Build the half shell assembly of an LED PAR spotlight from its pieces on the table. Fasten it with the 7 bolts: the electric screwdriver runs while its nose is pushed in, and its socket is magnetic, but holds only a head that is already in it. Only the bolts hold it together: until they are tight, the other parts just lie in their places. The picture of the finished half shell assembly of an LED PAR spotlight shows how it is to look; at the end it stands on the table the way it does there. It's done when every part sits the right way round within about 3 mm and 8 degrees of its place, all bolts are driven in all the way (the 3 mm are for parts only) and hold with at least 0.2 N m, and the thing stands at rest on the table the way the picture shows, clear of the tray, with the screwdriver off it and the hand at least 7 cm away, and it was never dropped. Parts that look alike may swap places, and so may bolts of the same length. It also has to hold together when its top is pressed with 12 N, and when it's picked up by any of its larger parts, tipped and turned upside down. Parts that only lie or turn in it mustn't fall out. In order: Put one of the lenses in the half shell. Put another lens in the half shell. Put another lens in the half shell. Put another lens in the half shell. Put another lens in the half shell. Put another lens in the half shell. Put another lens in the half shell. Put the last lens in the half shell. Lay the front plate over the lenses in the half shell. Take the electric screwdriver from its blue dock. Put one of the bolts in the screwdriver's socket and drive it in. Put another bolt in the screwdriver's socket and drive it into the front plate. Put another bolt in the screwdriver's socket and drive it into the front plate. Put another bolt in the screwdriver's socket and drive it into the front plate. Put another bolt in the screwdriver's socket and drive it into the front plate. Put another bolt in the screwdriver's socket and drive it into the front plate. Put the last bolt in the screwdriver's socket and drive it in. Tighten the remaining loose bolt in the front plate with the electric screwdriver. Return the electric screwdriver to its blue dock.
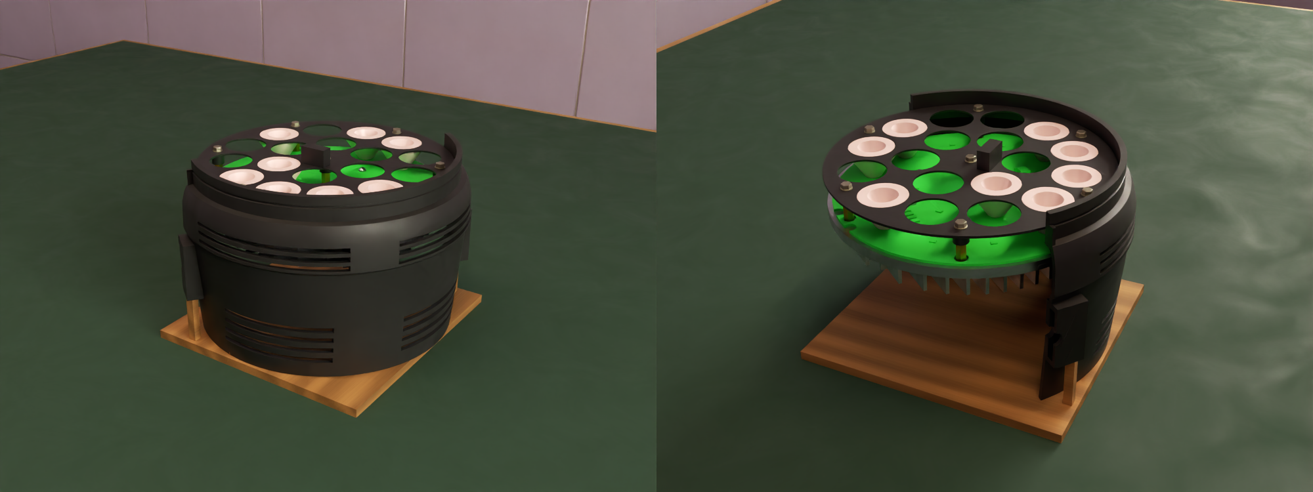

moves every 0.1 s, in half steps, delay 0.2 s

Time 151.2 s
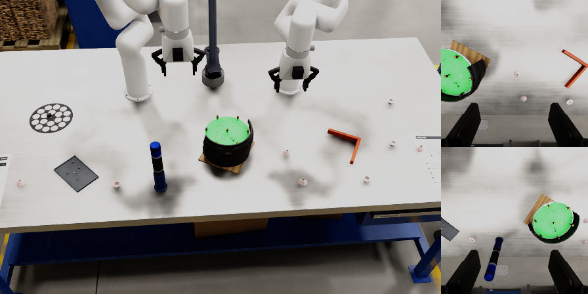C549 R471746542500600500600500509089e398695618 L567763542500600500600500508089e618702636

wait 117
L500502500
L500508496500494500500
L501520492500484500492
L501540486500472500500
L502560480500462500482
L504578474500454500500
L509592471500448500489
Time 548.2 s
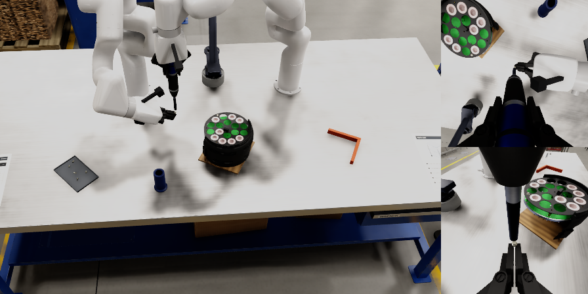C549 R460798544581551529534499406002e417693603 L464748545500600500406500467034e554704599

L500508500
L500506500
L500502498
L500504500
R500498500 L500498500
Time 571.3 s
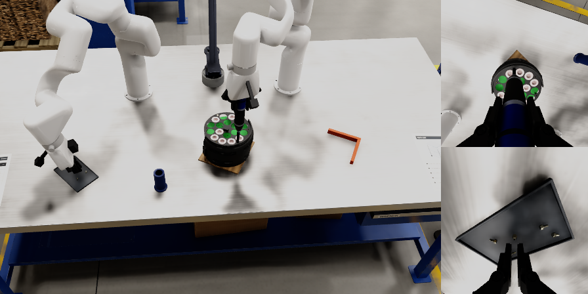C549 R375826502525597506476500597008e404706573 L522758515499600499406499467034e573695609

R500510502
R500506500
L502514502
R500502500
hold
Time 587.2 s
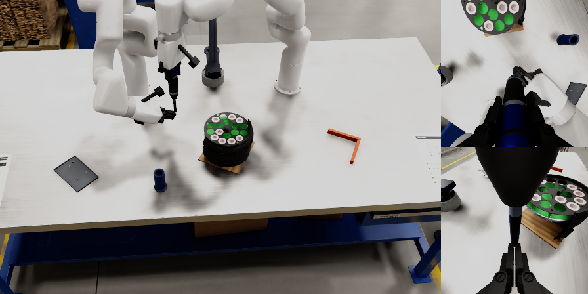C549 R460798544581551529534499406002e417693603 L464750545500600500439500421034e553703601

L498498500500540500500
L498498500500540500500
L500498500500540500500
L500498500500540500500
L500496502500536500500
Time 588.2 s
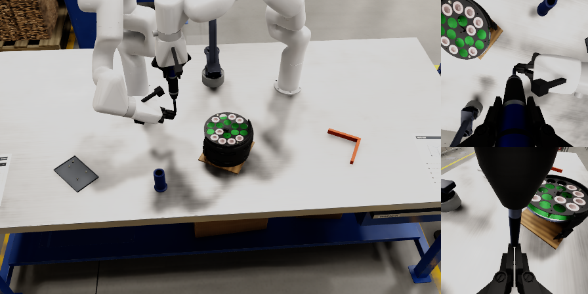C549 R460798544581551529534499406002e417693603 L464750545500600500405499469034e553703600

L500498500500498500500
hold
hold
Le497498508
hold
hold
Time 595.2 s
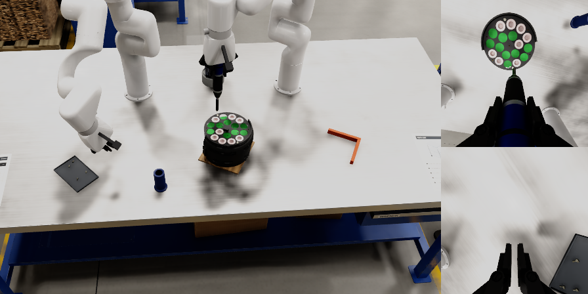C549 R399814515516595525441530425008e410698587 L508749548499600499405499467034e579692628

R429532462496534544500 L560510503
R442534469495526536500 L544510502
R464536479496518524500 L524512504
R481530486497510514500 L512508501
R493522491497504508500
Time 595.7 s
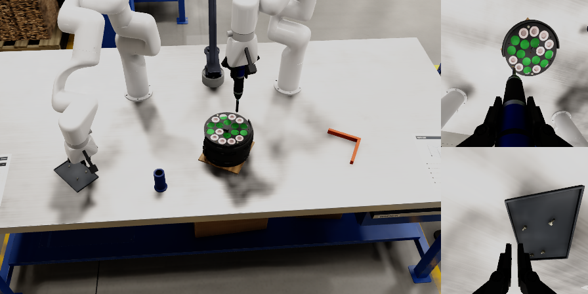C549 R381822506489597523417504445008e409702577 L523752548499600500406499467034e584693636

R498516496
hold
hold
hold
hold
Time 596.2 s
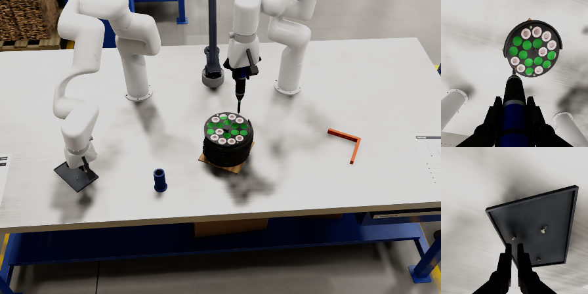C549 R380826505486596522416500446008e410704575 L523753548499600500406499467034e584693636

hold
hold
hold
L500498500
hold
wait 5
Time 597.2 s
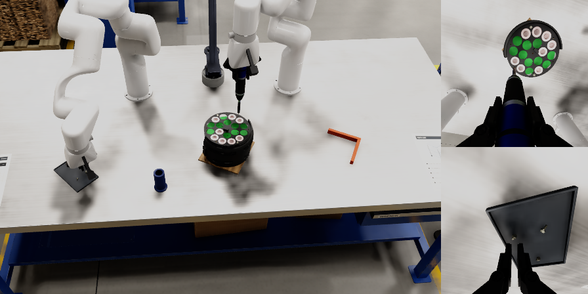C549 R380826505486597522416500446008e410704575 L523753548499600500406499467034e584693636

hold
hold
hold
hold
hold
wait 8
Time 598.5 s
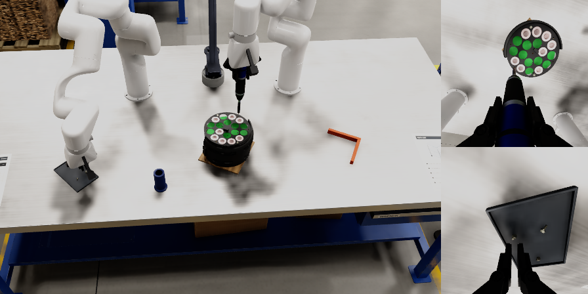C549 R380826505486597522416500446008e410704575 L523753548499600500406499467034e584693636

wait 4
L500500500
L498502500
L500506500
L500508500
L502508500
L500506500
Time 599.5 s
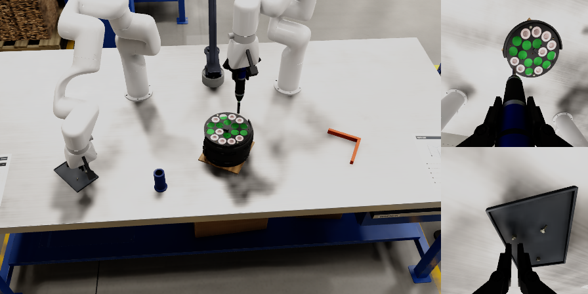C549 R380826505486597522416500446008e410704575 L523754548499600500406499467034e584693636

L500506502
L500506502
L500504500
L500498500
hold
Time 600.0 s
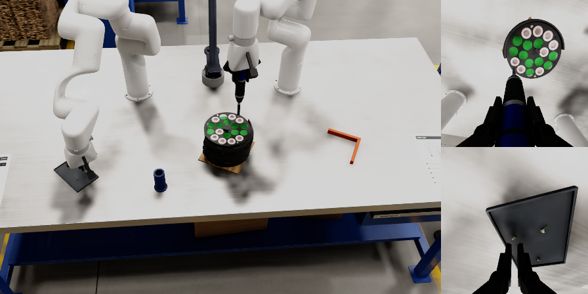C549 R380826505486597522416500446008e410704575 L523756548499600499406499467034e584693636

hold
hold
hold
hold
hold
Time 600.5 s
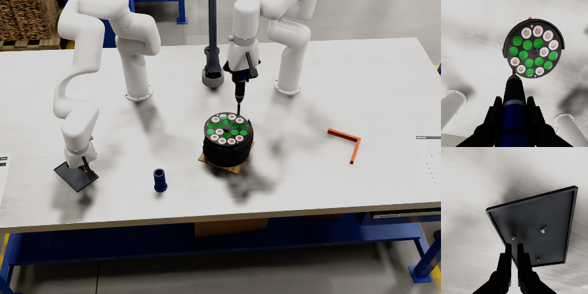C549 R380826505486597522416500446008e410704575 L523756548500600500406500467034e584693636

hold
hold
hold
hold
hold
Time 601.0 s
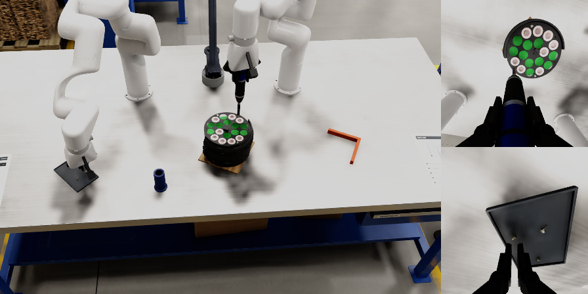C549 R380826505486597522416500446008e410704575 L523756548500600500406499467034e584693636

L498500498
L500500500
hold
hold
L500500502
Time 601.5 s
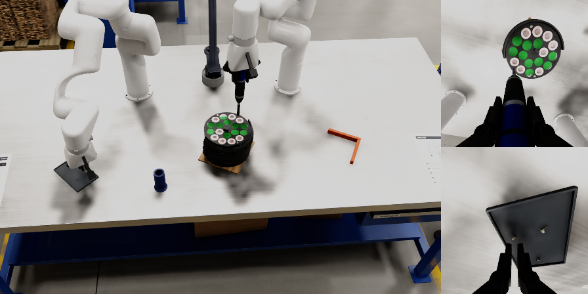C549 R380826505486597522416500446008e410704575 L523756548499600500406499467034e584693636

hold
L498500502
hold
L498496498
L498496498
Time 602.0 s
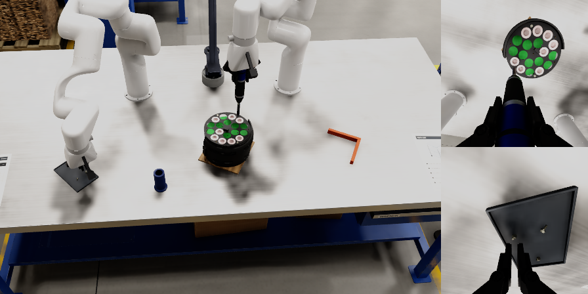C549 R380826505486597522416500446008e410704575 L523756549499600500406499467034e584693636

L500498498
hold
L502500498
L502500500
hold
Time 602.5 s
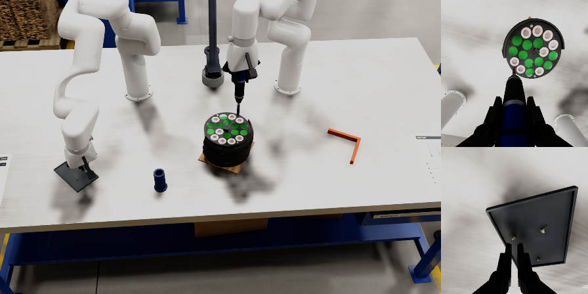C549 R380826505486597522416500446008e410704575 L523757548500600500406499467034e584693636

L500498502
hold
L500500500
hold
L500498500
hold
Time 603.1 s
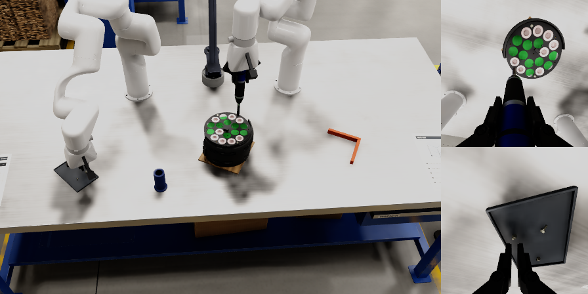C549 R380826505486597522416500446008e410704575 L523757549499600500406499467034e584693636

Le485500507
hold
hold
hold
L500498500
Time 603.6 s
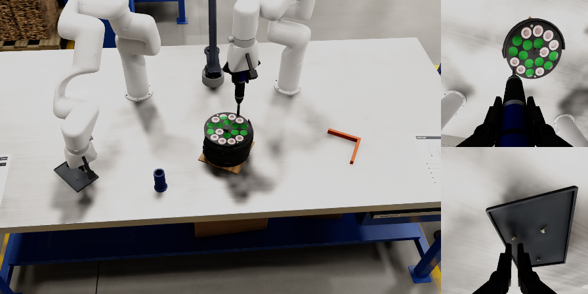C549 R380826505486597522416500446008e410704575 L523757548499600500406499467034e582693637

L500502500
L500508500
L500512502
L502514502
L502512504
hold
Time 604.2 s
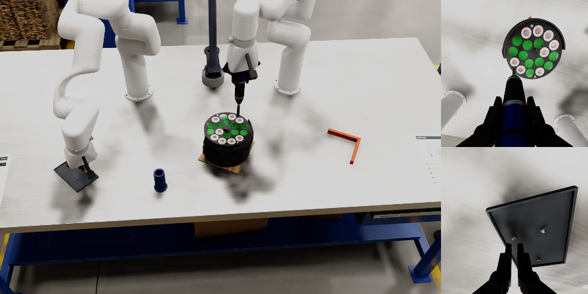C549 R380826505486597522416500446008e410704575 L523758549500600500406499467034e582693637

hold
L502512502
hold
L502512502
hold
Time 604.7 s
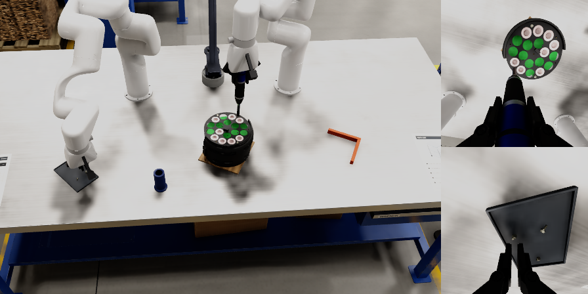C549 R380826505486597522416500446008e410704575 L523758549499600499406499467034e582693638

hold
hold
hold
hold
R500502500 L502512502
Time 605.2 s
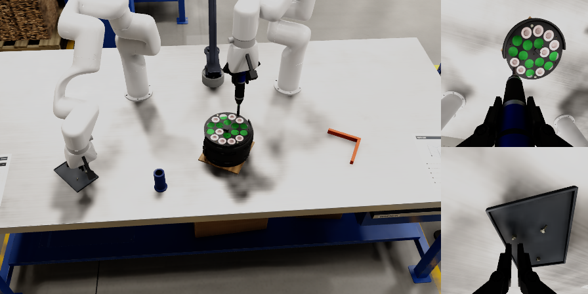C549 R380826505486597522416500446008e410704575 L523758549499600499406499467034e582693638

R500506500
R500510502 L502512502
R500512502 L502512502
R500512500 L502514502
R500510500
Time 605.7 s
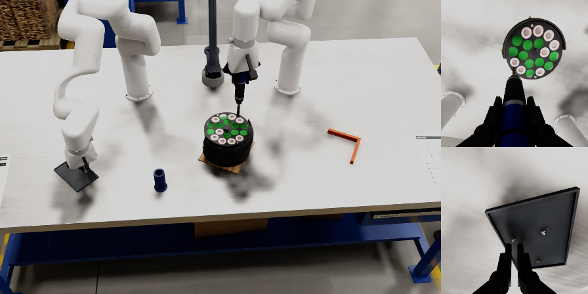C549 R380827505486597522416500446008e409704574 L523758549499600499406499467034e582693638

R500506498
hold
hold
hold
L502514502
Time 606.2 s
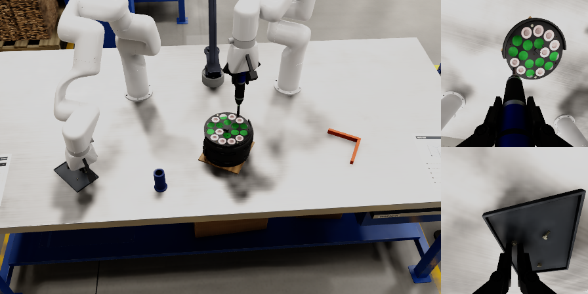C549 R380829505486597522416500446008e409705573 L523759549499600499406499467034e582693638

hold
hold
R502502500
R502502500500500500495
hold
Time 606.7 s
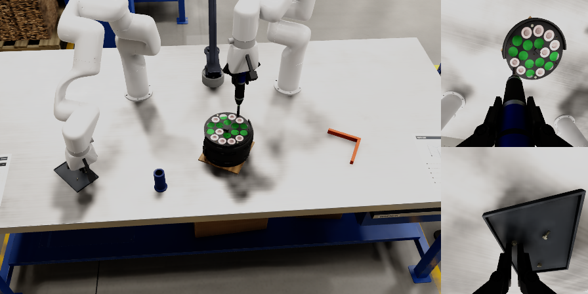C549 R380829505486597522416500446008e409705573 L523759549499600499406499467034e582693638

hold
hold
L502514504
hold
hold
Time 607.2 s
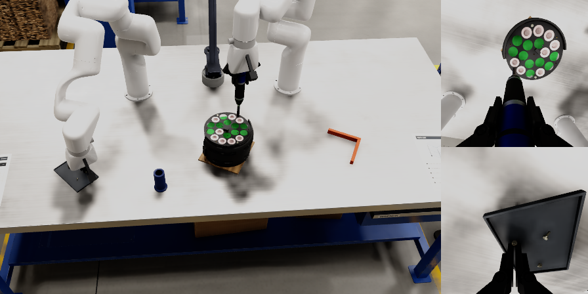C549 R380829505486597522416500446002e409705573 L523759549499600499406499467034e582693638

hold
hold
L502514502502500498500
hold
hold
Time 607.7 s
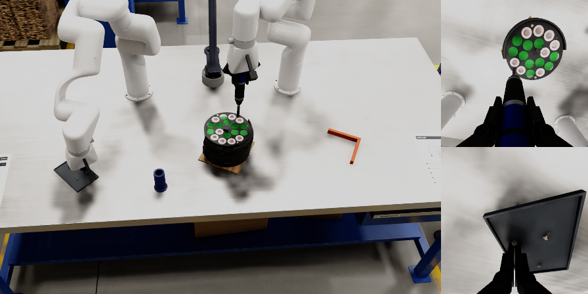C549 R380829505486597522416500446002e409705573 L523759549499600499406499467034e582693638

hold
hold
hold
hold
hold
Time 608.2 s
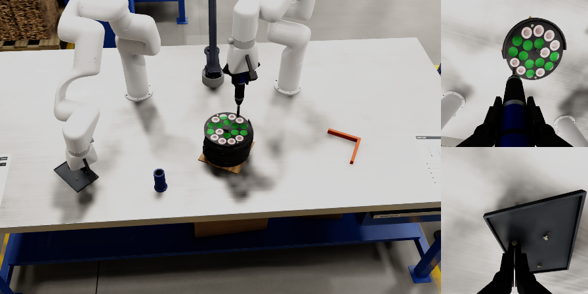C549 R380829505486597522416500446002e409705573 L523759549499600499406499467034e582693638

hold
hold
hold
hold
hold
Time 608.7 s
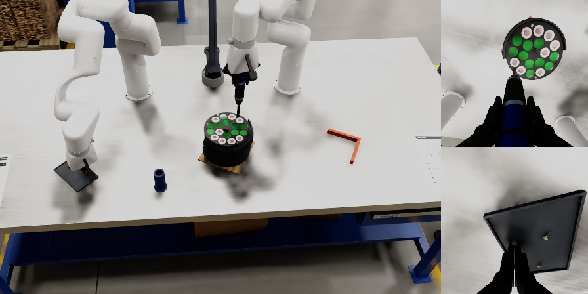C549 R380829505486597522416500446002e409705573 L523759549499600499406499467034e582693638

hold
hold
hold
hold
hold
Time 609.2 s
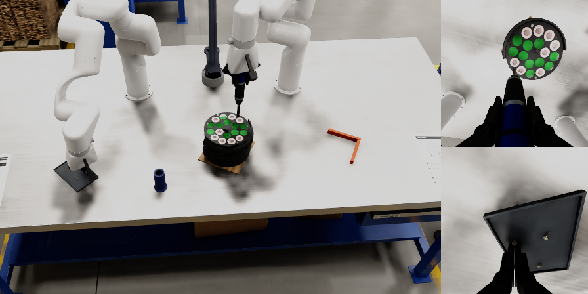C549 R380829505486597522416500446002e409705573 L523759549499600499406499467034e582693638

hold
hold
hold
hold
hold
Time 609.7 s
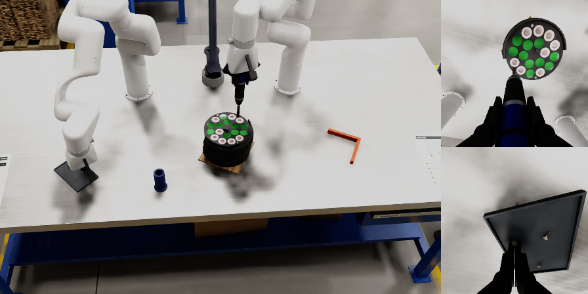C549 R380829505486597522416500446002e409705573 L523759549499600499406499467034e582693638

hold
hold
hold
hold
hold
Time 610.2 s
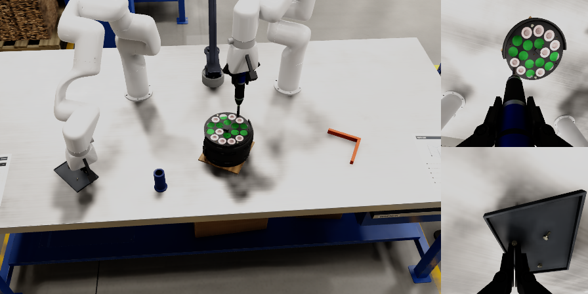C549 R380829505486597522416500446002e409705573 L523759549499600499406499467034e582693638

hold
hold
hold
hold
hold
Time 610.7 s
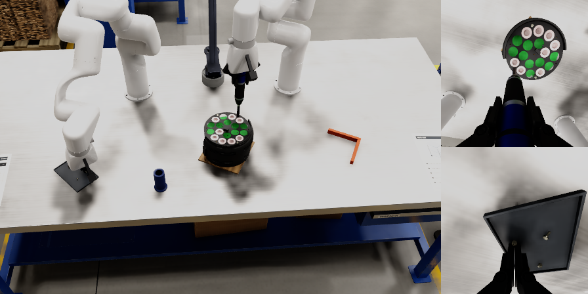C549 R380829505486597522416500446002e409705573 L523759549499600499406499467034e582693638

hold
hold
hold
hold
hold
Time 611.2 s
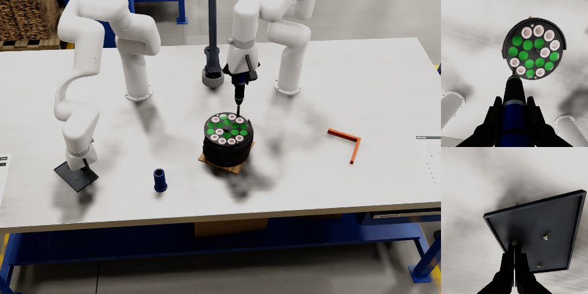C549 R380829505486597522416500446002e409705573 L523759549499600499406499467034e582693638

hold
hold
hold
hold
R500500500
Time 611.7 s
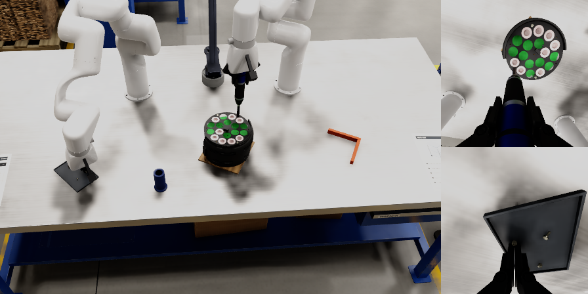C549 R380829505486597522416500446002e409705573 L523759549499600499406499467034e582693638

R500494500 L502512502
R500484500 L502510502
R504470500500498498500 L502504502
R510460505501494492500 L500498500
R527454512503486484500 L500490500
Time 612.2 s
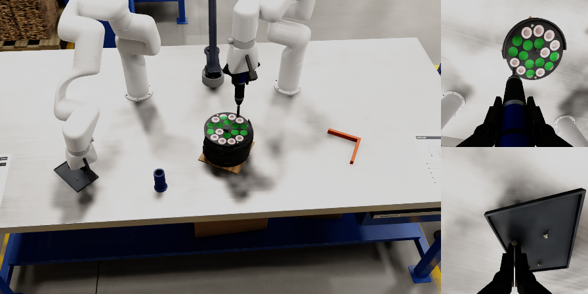C549 R381827505486597522416500446002e410704575 L523759549499600499406499467034e582693637

R544454522504478474500 L498482500
R572460532505468460500 L490470501
R585468541504462450500 L476460498
R596472546501456444500 L456466498
R598474550497454442500 L438470497
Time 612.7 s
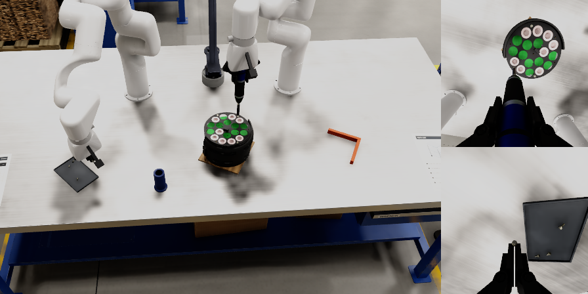C549 R392816511503597523430519432002e410698585 L521754549500600500406500467034e581693636

R594476552493456441500 L416476497
R594476550491458439500 L404484496
R598472548485458439500 L394488495
R602472547481458438500 L390488493
R598472546477462440500 L392486493
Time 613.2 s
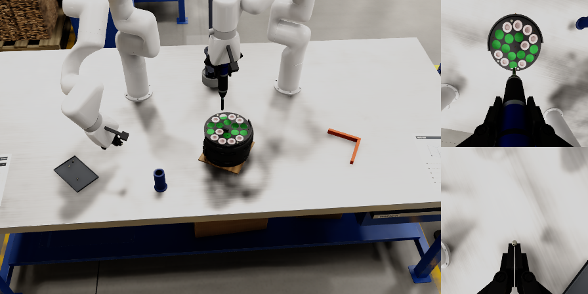C549 R417809523541587527478538410002e412695594 L502749548500600500406500467034e574693622

R596474550477466440500 L394484493
R594472550473470442500 L396484493
R590474548474474446500 L406492494500500502500
R585478541478480456500 L426498496
R577486537483486466500 L446500497
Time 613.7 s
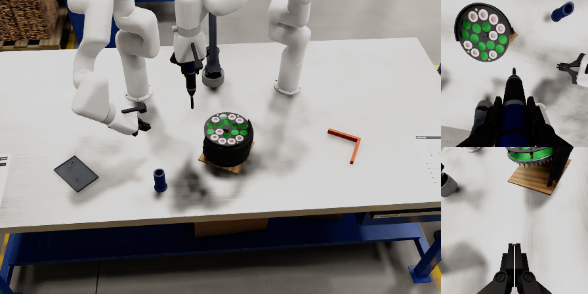C549 R442802536571564528523516404002e414694599 L475746546501600500406501467034e559700603

R564490527490492479500 L468502495
R548494520495498490500 L484502497
R533496513 L496500498
R521500508
hold
